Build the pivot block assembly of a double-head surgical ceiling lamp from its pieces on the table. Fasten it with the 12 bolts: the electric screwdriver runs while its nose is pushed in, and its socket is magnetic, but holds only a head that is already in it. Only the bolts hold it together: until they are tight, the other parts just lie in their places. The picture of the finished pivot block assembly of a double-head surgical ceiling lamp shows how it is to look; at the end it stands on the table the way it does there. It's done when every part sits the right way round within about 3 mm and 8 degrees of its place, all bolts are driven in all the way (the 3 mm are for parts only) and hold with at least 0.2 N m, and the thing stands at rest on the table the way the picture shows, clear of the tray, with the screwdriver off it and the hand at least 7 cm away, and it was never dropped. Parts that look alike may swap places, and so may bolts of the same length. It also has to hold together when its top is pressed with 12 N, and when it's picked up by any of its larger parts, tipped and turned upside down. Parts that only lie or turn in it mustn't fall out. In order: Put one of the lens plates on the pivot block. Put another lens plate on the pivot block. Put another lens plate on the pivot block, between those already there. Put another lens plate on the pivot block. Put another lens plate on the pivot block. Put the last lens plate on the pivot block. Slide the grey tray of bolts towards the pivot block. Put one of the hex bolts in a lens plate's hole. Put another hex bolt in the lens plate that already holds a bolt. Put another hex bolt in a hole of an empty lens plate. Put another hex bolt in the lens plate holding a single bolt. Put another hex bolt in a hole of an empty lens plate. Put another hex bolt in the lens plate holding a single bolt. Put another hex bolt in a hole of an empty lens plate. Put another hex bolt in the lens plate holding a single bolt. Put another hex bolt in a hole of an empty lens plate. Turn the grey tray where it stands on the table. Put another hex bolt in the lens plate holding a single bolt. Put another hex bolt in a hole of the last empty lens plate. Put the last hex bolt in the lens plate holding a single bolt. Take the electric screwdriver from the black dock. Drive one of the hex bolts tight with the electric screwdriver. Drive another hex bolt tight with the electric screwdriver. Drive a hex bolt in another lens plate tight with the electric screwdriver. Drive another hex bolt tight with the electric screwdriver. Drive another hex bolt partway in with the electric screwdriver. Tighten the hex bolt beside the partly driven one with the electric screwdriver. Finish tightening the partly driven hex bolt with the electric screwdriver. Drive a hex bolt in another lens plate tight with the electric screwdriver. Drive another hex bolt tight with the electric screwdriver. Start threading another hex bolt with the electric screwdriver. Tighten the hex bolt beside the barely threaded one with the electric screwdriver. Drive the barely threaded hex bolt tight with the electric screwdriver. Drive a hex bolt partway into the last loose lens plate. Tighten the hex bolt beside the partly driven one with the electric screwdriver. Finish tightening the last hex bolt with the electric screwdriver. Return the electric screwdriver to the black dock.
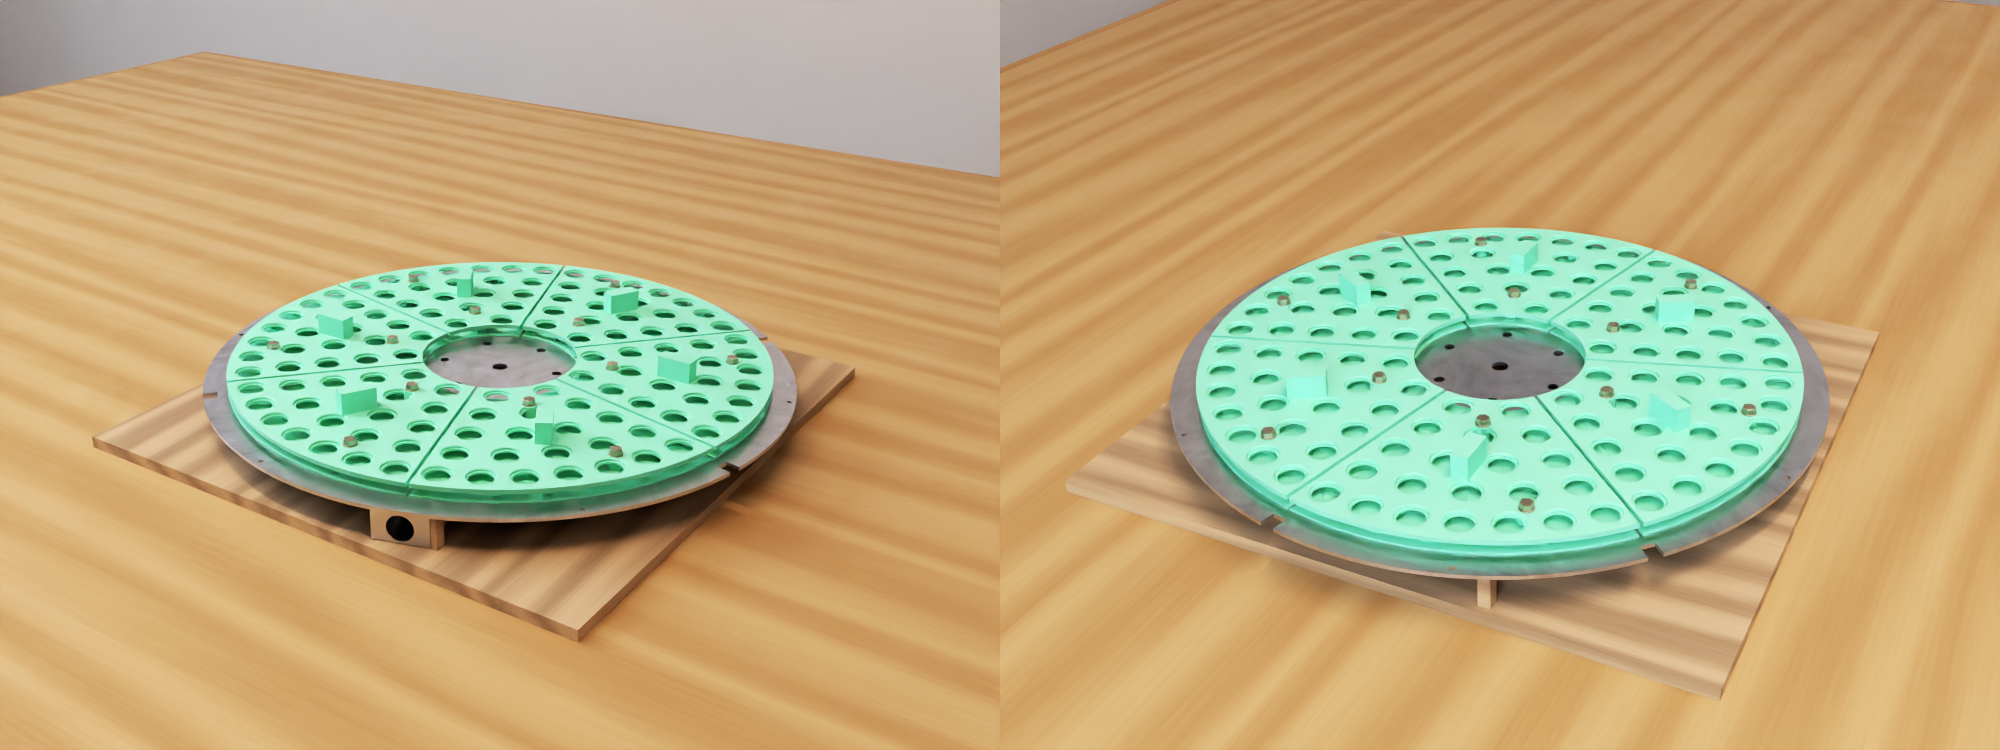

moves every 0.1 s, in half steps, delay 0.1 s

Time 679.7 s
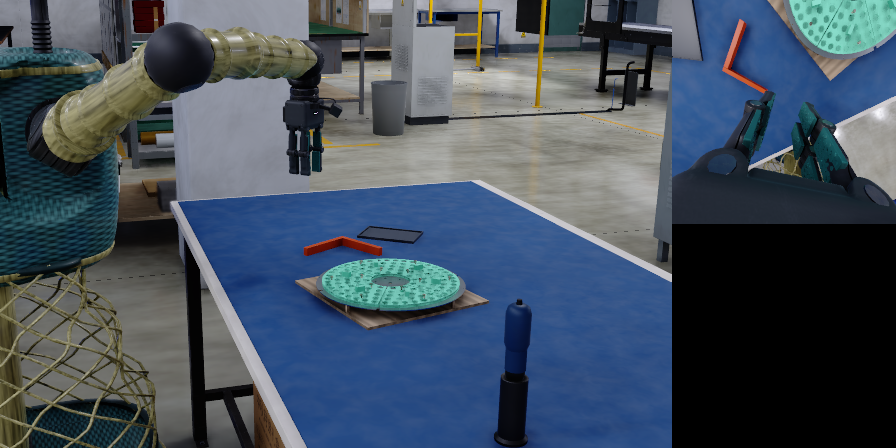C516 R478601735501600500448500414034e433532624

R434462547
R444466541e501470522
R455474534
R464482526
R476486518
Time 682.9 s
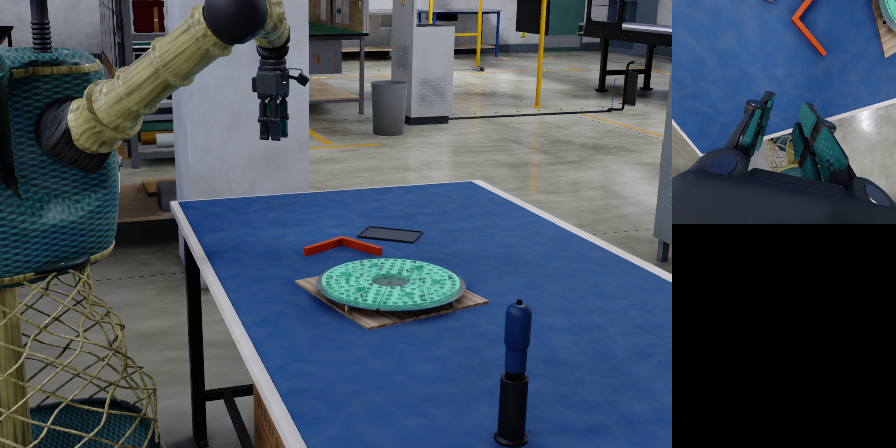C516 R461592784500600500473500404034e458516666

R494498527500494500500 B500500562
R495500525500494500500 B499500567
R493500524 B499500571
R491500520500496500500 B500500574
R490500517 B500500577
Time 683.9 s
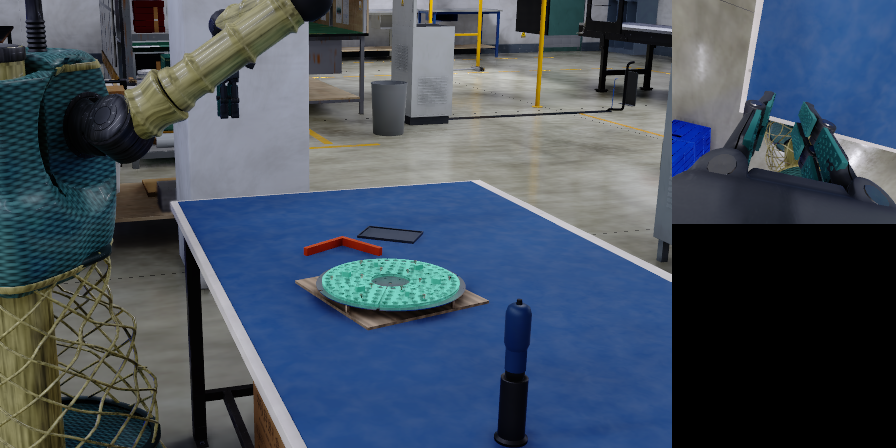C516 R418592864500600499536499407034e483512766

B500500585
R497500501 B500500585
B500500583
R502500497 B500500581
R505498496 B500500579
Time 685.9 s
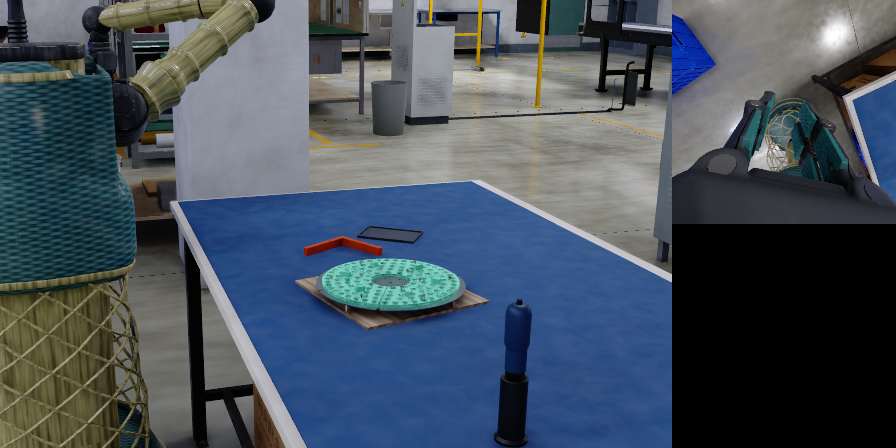C516 R328592902500600500587500451034e444521875

R522500499500504500500
R511498497
R505498499
hold
hold
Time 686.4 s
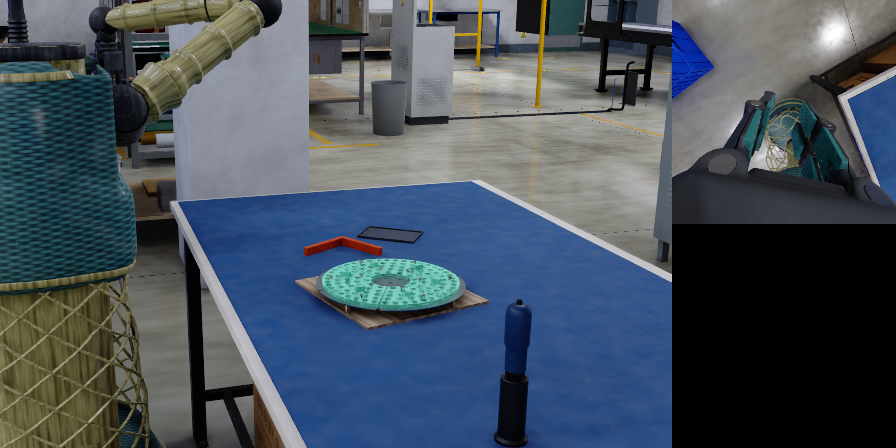C516 R331592902500600500586500449034e447523873

hold
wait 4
B497500500
B488500500
B478500500
B468500501
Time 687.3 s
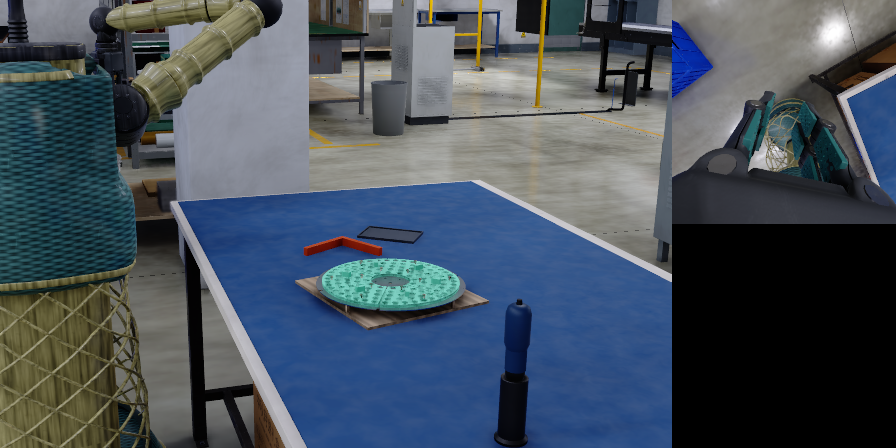C516 R333593900500600499586499449034e449522868

R498498496 B458500502
R497498498 B450500502
B443500501
R502498497 B437500500
B434500500
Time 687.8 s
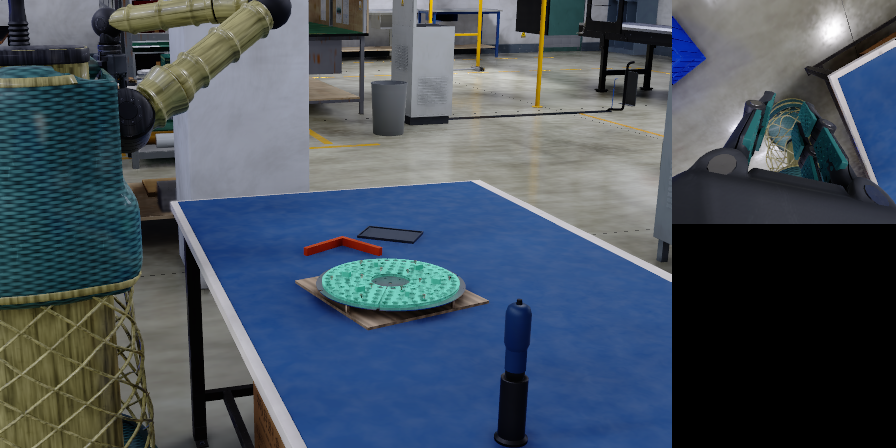C516 R341592875500600499586500449034e459522843

B432500500
B432500500
B434500500
B437500500
B443500500
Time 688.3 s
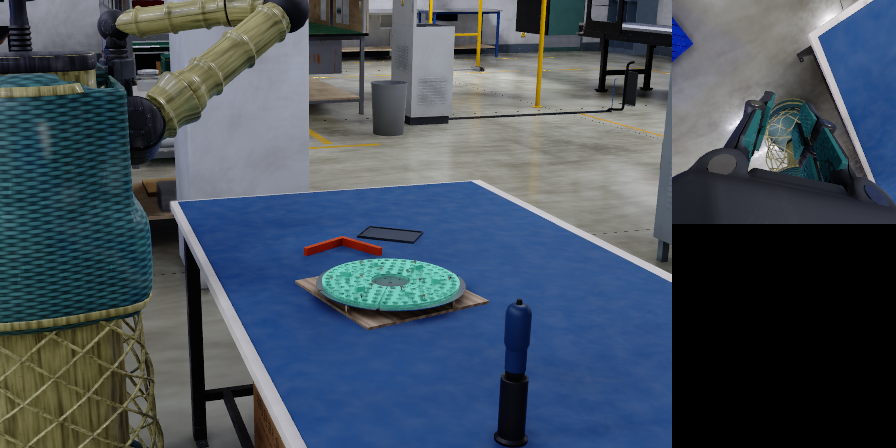C516 R354592841500600500586500449034e471522809

B450500500
B458500500
B467500500
B477500500
R499500502 B489500500
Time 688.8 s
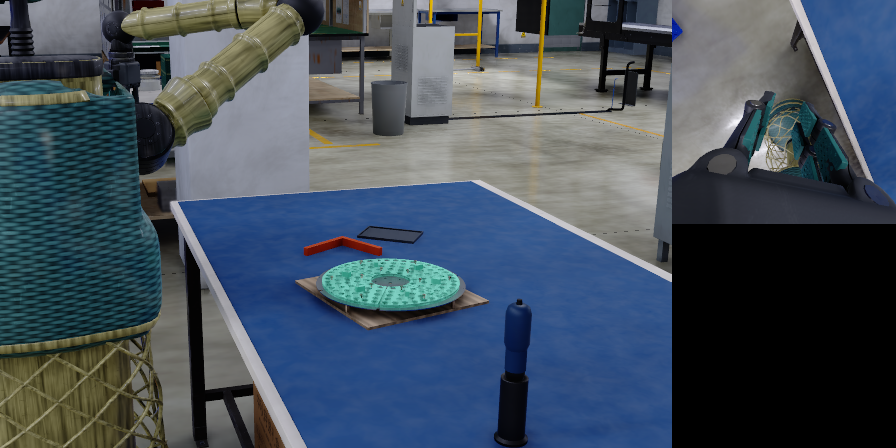C516 R362592819500600500586500449034e478522790

hold
hold
R501500498
R502498497
hold
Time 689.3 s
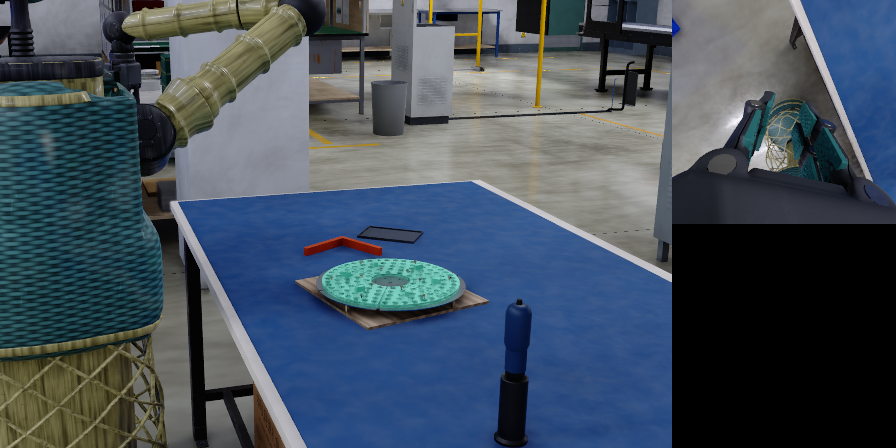C516 R363592818500600500586500450034e479523789

hold
R496500500
hold
hold
R500500500
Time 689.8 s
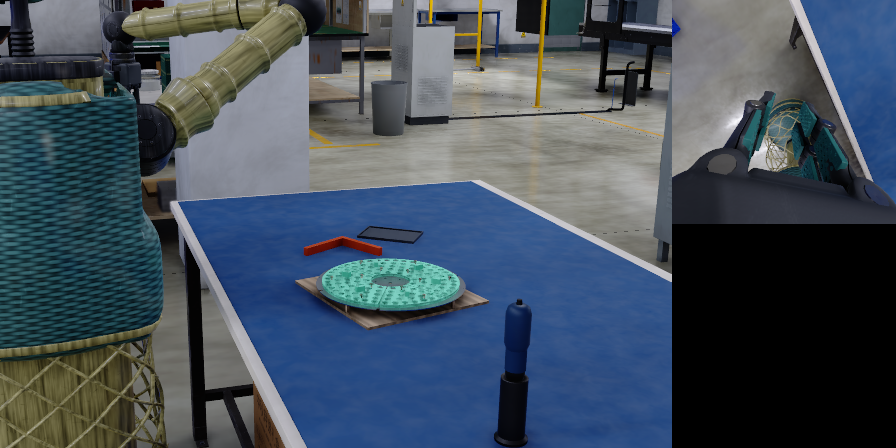C516 R363592818500600500586500449034e479522789

hold
hold
R501498498 B500500497
R508498498500502500500 B500500491
R517500498500504500500 B500500484
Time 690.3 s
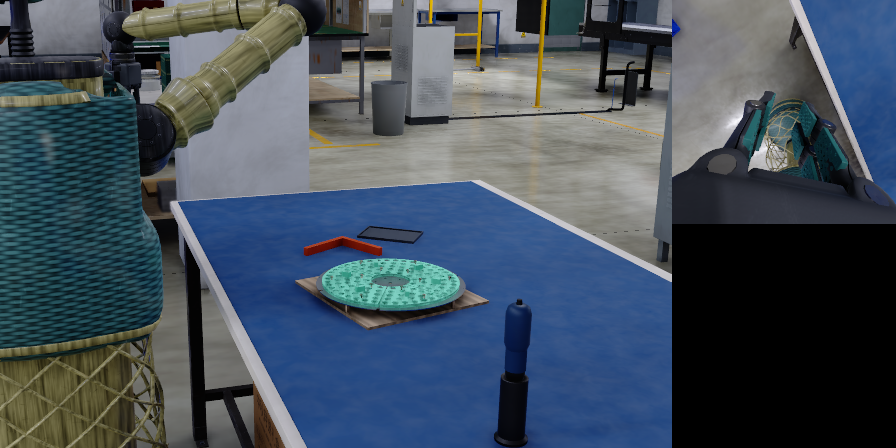C516 R364592818500600500586500449034e481523787

R524500495500504500500 B500500478
R525500496500506500500 B500500473
R525500496500506500500 B500500467
R525498493500506500500 B500500461
R526498492 B500500455
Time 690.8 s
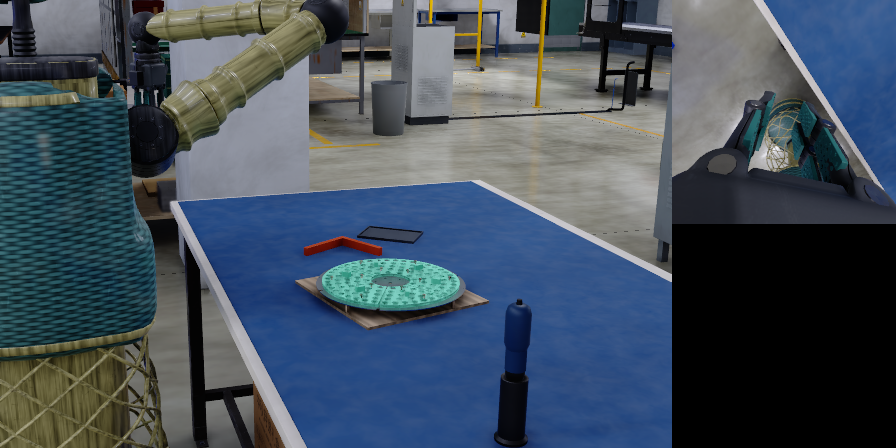C516 R385592815500600499577500437034e498527768

R526498492501504498500 B500500450
R523500492501506498500 B500500445
R519500490500506500500 B500500441
R518500489500504500500 B500500436
R518498489500504500500 B500500432
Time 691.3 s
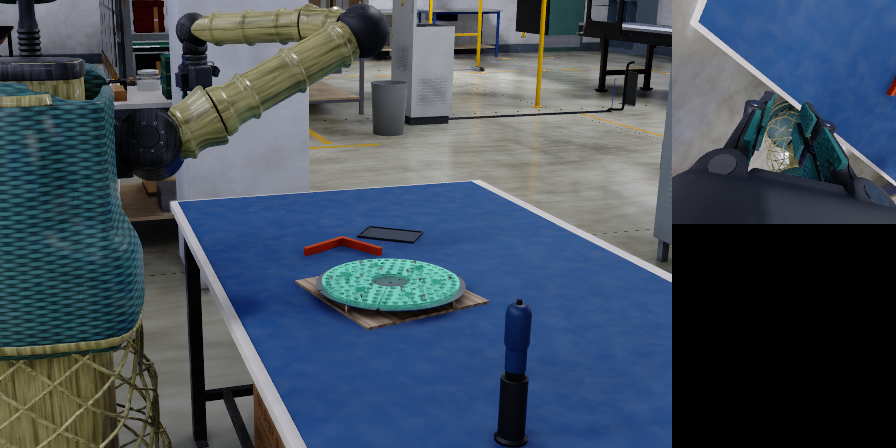C516 R418592802500600500559500420034e519532729

R516498488500504500500e514524487 B500500428
R513500489498504499500 B500500425
R512500491 B500500422
R509498492501502498500 B500500420
R506498490501502498500 B500500418
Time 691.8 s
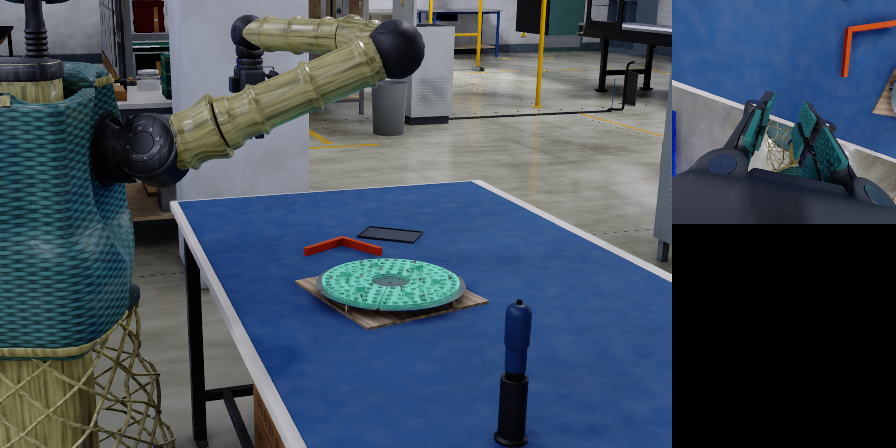C516 R454592775499600499532500405034e530537675

R505498491500502500500 B500500416
R504498493500502500500 B500500415
R503500495 B500500415
R499500497 B500500414
R498498499498502499500 B500500414
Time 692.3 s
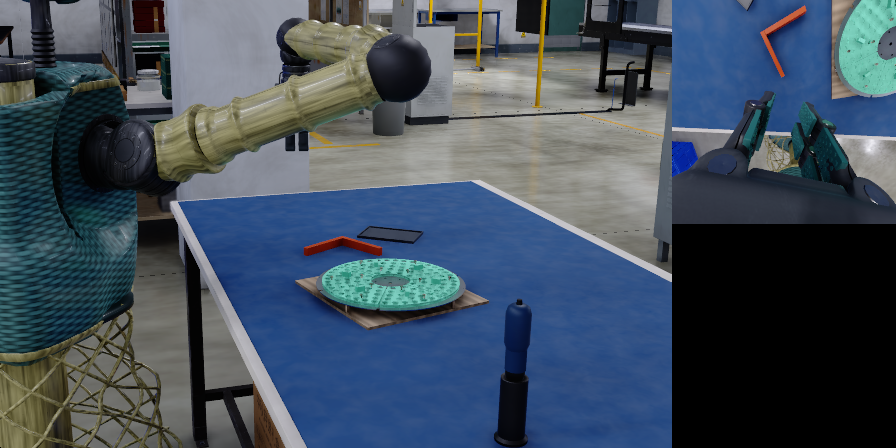C516 R481592735499600500499500400034e521540616

R498498499 B500500414
B500500416
R498500503 B500500417
R498500508500498500500 B500500419
R497500510 B500500421
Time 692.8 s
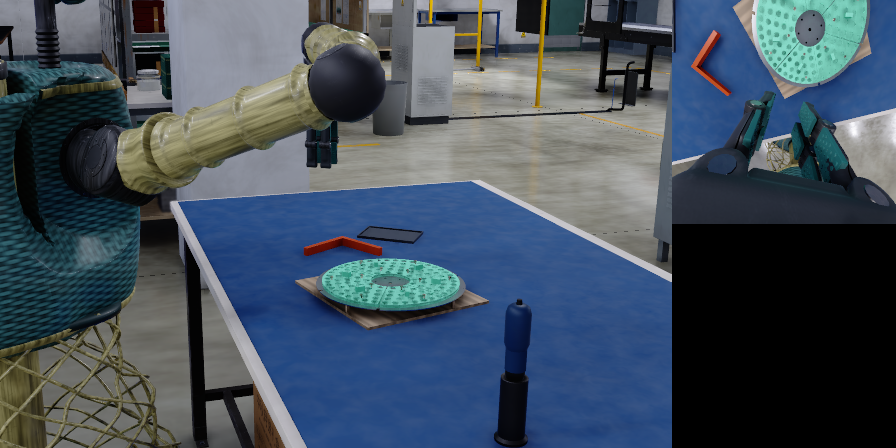C516 R493592691499600500467499406034e494539567

R497498510501498498500 B500500424
R497498512 B500500428
R500498516500498500500 B500500431
R502498517500496500500 B500500435
R502500517500496500500 B500500439
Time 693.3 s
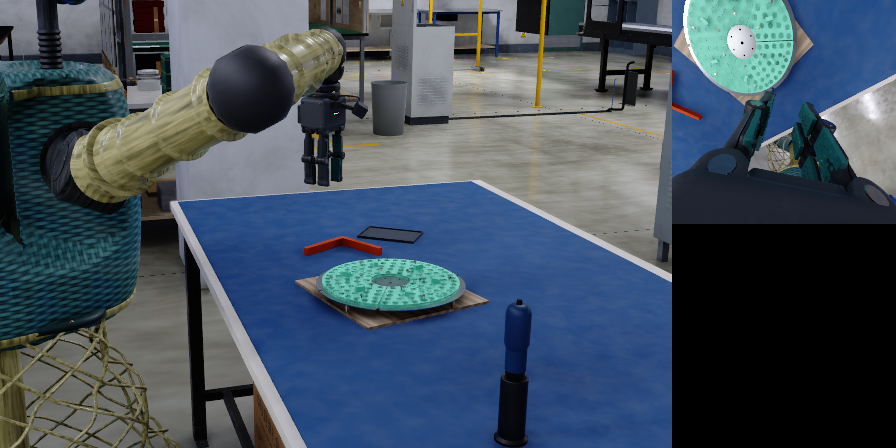C516 R493592655499600500444500417034e462536535

R501500519500496500500 B500500444
R503500523498496499500 B500500448
R503498523498496499500 B500500454
R505498524500496500500 B500500459
R507500525500496500500 B500500465
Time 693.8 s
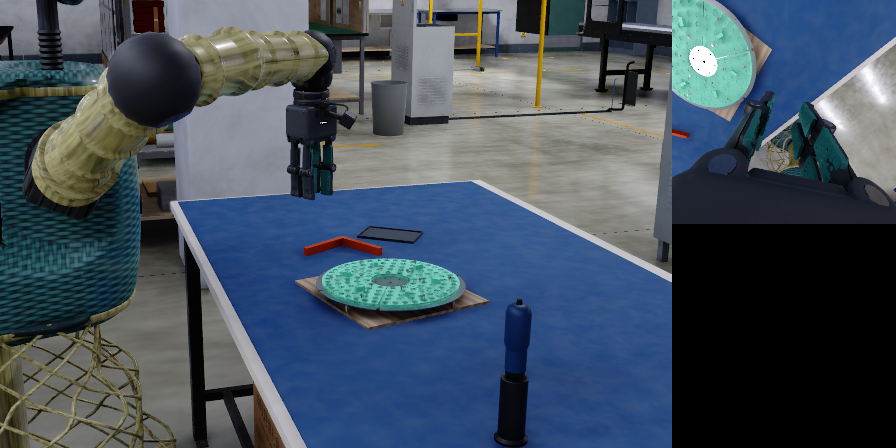C516 R488592632500600500432500427034e437530522

R507500525500494500500 B500500471
R508500526500494500500 B500500476
R508500526500494500500 B500500482
R510500527500494500500 B500500489
R509498528500494500500 B500500495
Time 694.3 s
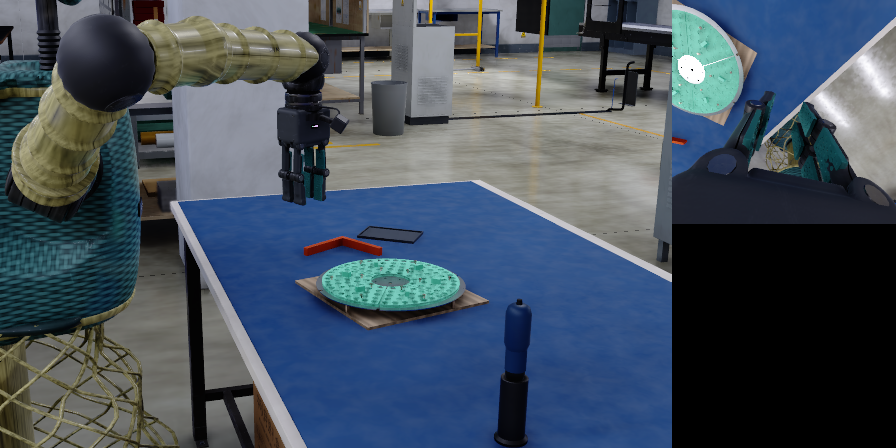C516 R485592626500600500429500430034e430525521

R509498528500496500500
R506500522500496500500e517494514
R504500514
R503500506
hold
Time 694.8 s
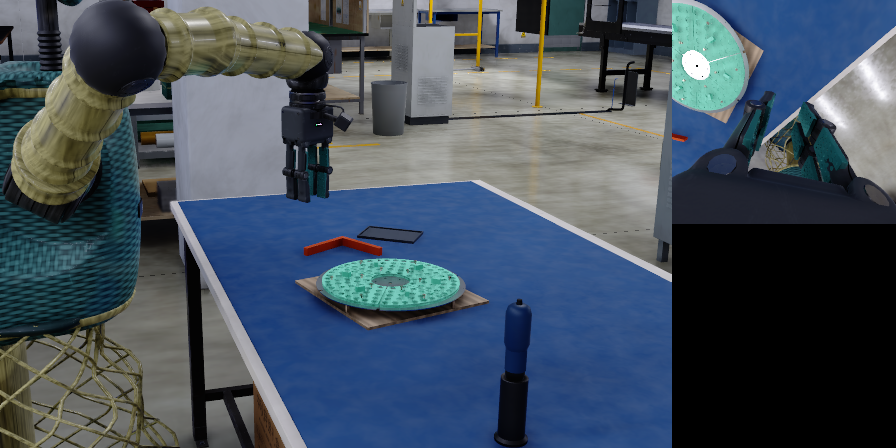C516 R487592631500600499431499428034e433522525

hold
hold
hold
hold
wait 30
R503500495
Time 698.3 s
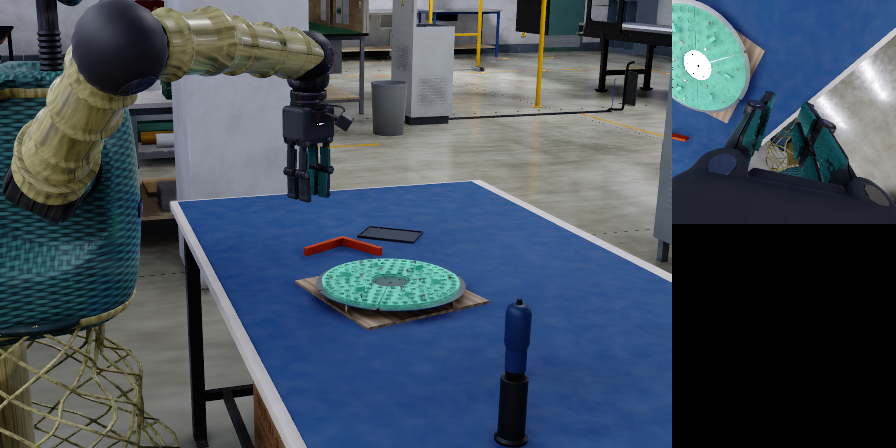C516 R487592631500600500431499428034e433522525

R509500489500502500505
R516500479500504500500
R525500468500506500508
R533500455500508500500
R541500445500508500505
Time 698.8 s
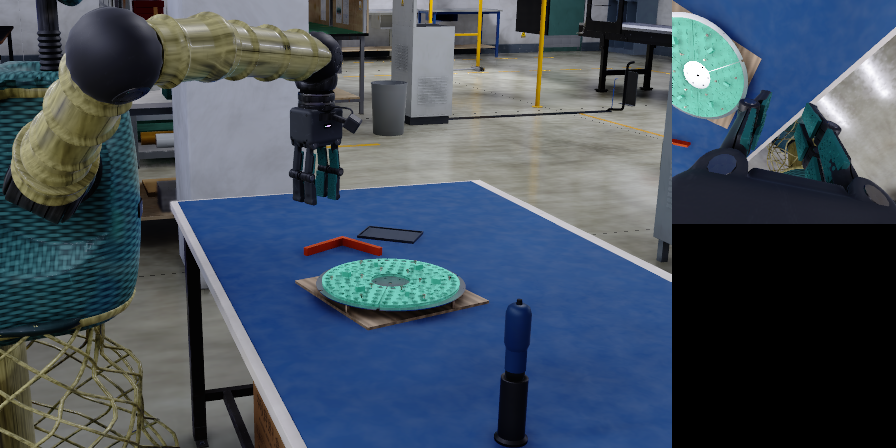C516 R493592624499600500428499431043e431526521

R550500434500510500500
R556502426498512499506e487536474
R559500421498512499500
R561500418498512499505
R561498418498512499500
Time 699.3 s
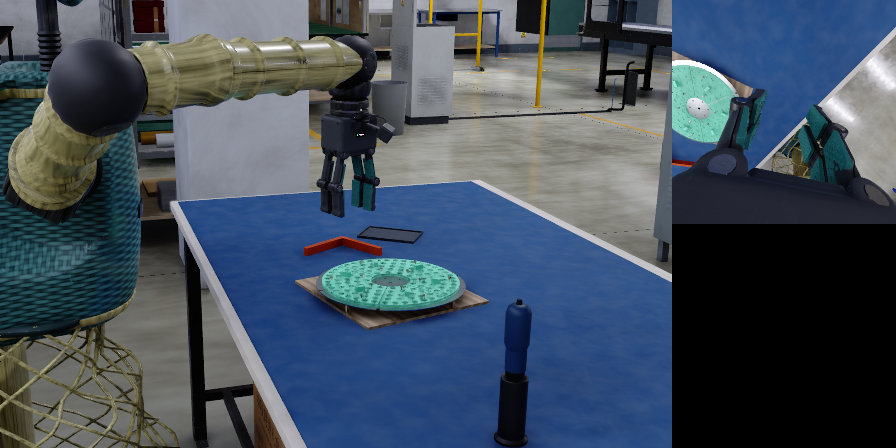C516 R508592603499600500421500438061e427535514

R560498419498512499505
R560498419498512499500e497522489
R560498419498512499506
R561498418498514499500
R561498418498514499504
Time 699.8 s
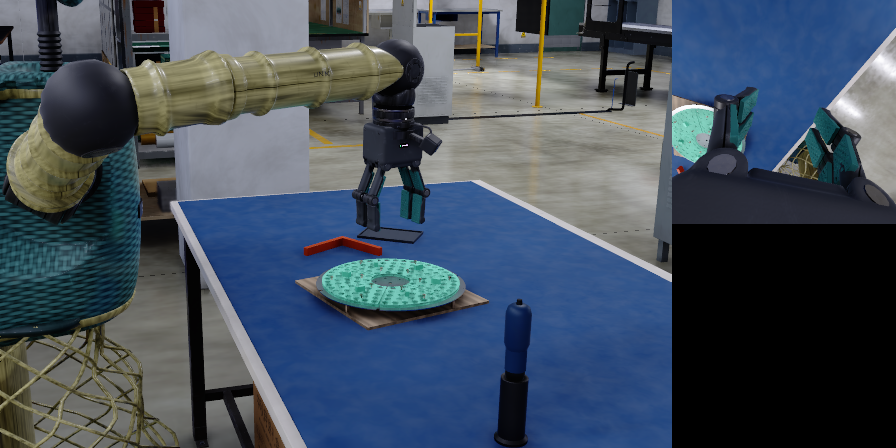C516 R525592581499600501415499448073e426539512

R561498418498512499500e509508501
R560498419499512497506
R560498419499512497500
R560496419497512498505
R562496420497514498500e524496514
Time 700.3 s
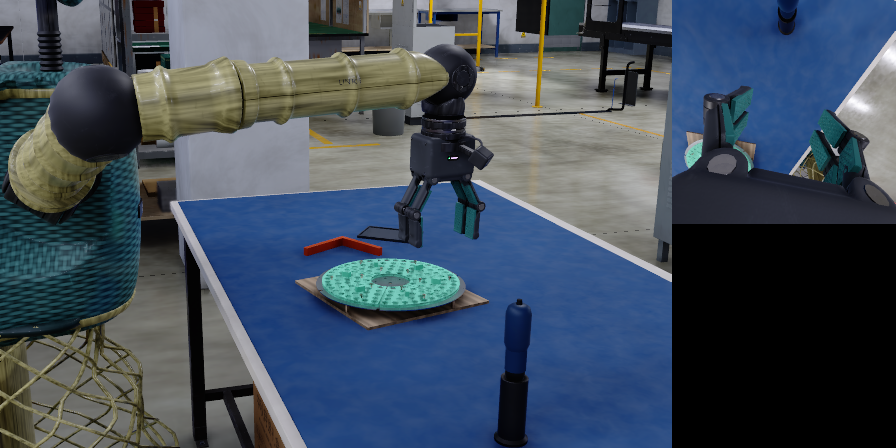C516 R541592558499600501409500458092e430540513

R563500423498514499505
R561502427498512499500
R555502433498510499500
R545502445498508496503
R538504455498508496500e524506511
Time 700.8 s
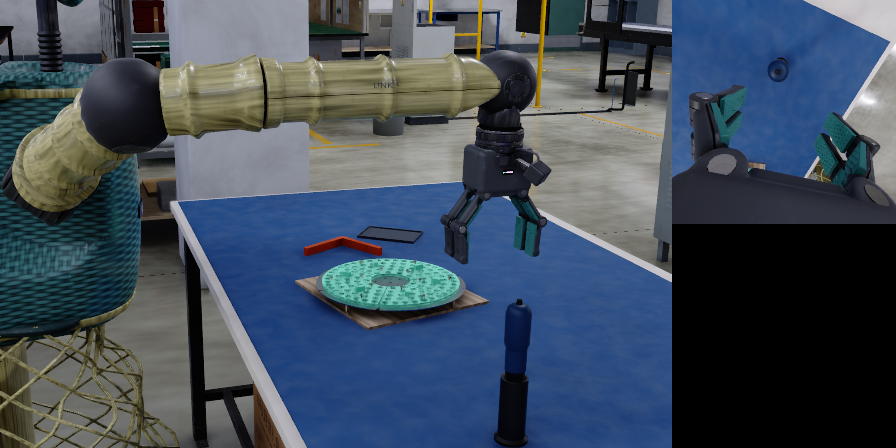C516 R556593539499600501405500468100e437539518

R529508466498506499500
R521512475498504499500
R511514488
R502510497
R500508500
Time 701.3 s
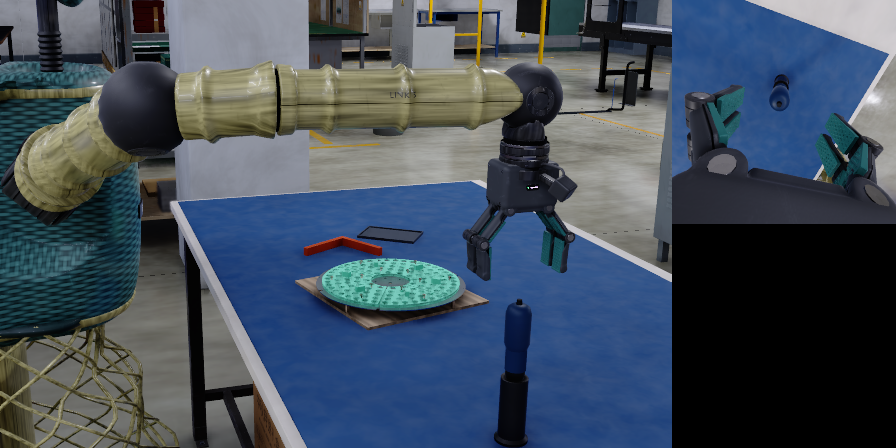C516 R561596533500600501404500471100e441540520

R499508502
R499506502
R499502502
R499500502
hold
hold
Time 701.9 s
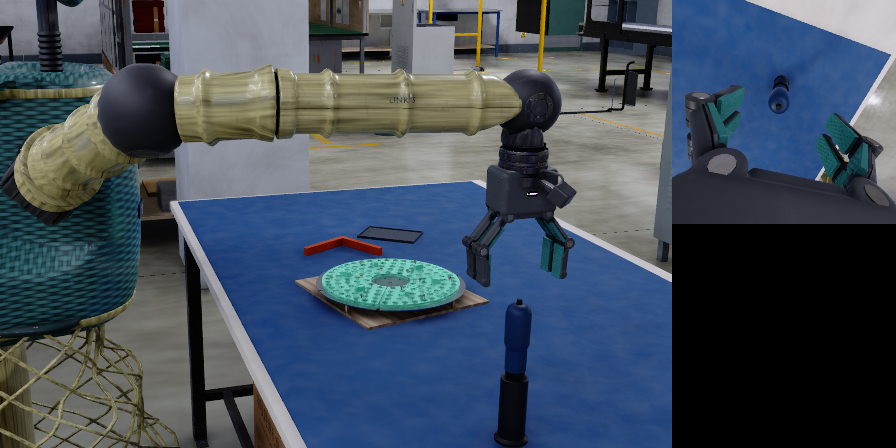C516 R561598533500600500404500471100e441541519

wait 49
R501500503
R501504503
R504512505
R506518506500502500495
R506524506
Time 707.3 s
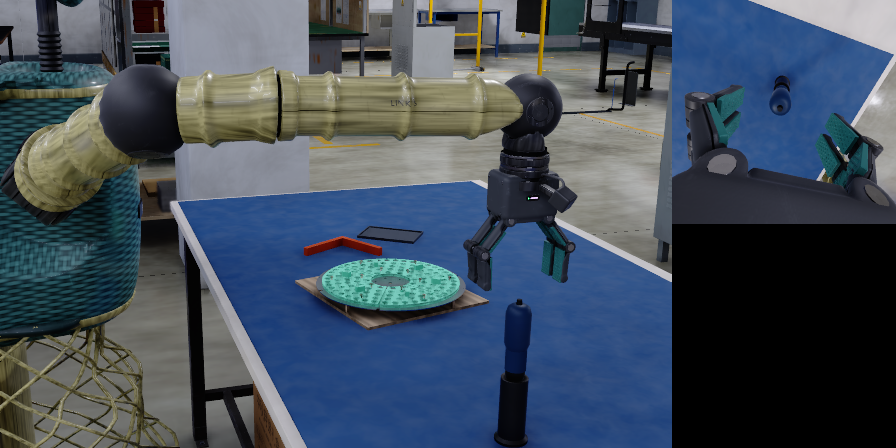C516 R562601533500600500404500472100e442541520

R504530505500500500483
R502538504
R501544503500500500489
R499548502e501522491
R499548502501500498493
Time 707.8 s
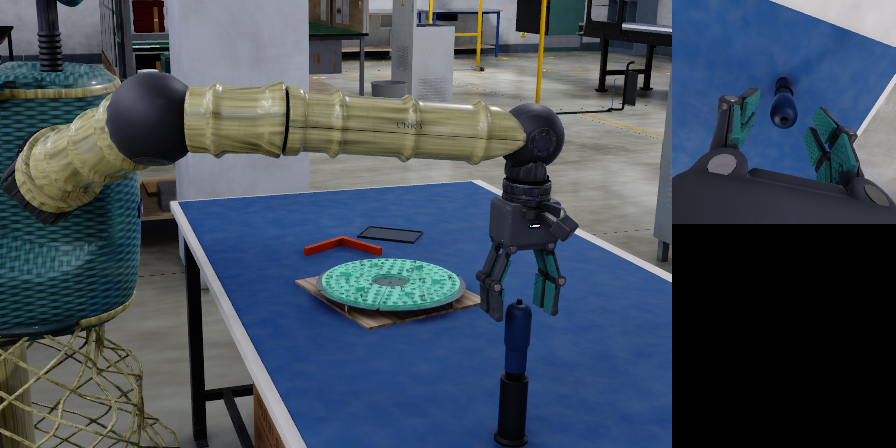C516 R563612534499600500404500472070e443545519

R499546502
R499540502
R499530502
R499524502
R499514502
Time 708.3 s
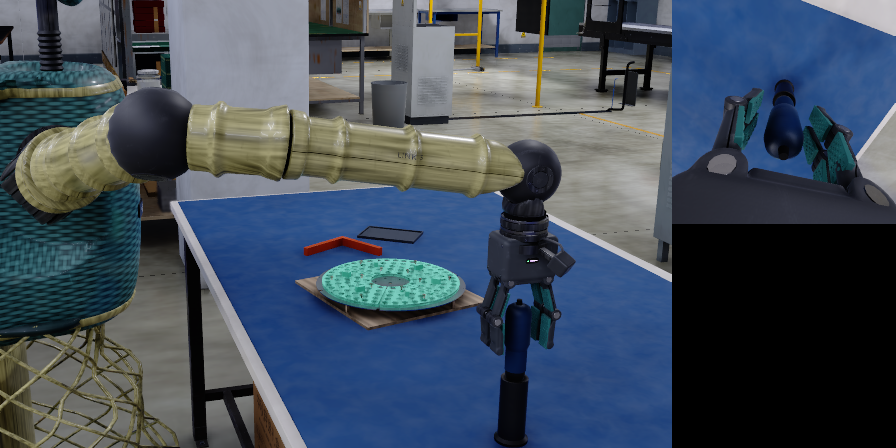C516 R563622534500600501404500472062e444548518

R499508502
hold
R499500502
R499498502500500500460
R499498502500500500460
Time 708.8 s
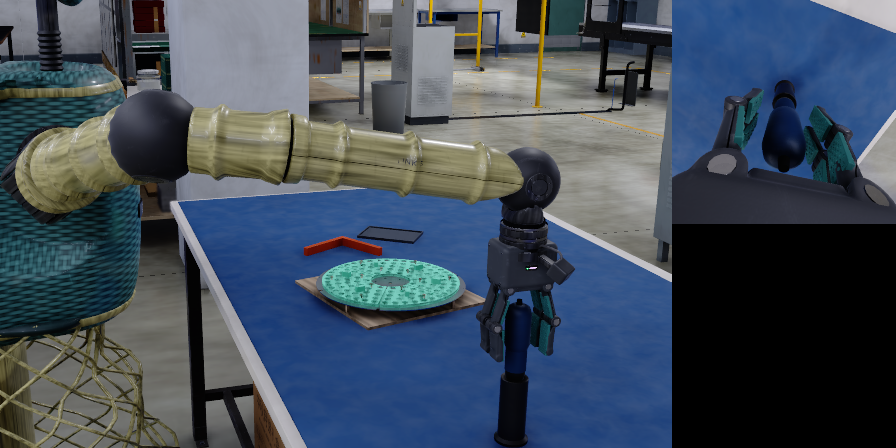C516 R563623534500600501404500472057e444549518

R499498502498500499460
R499500502500500500490
R499500502499500502490
R499500502499500502490
R499500502500500500500
